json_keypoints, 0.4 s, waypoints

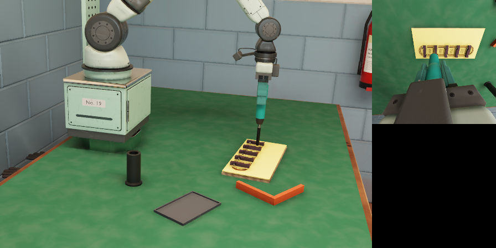R 487 63 186, 0 0 -100, 6 -100 0, 34. Camera 577 -1385 552, -21 93 -31, 97 24 4
{"arm": {"points": [486.2, 63.2, 306.5, 484.9, 90.3, 186.5, 488.4, 36.4, 186.4]}}

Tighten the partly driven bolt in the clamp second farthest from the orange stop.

{"arm": {"points": [484.2, 61.2, 302.7, 484.9, 72.7, 182.8, 486.2, 52.4, 182.6]}}
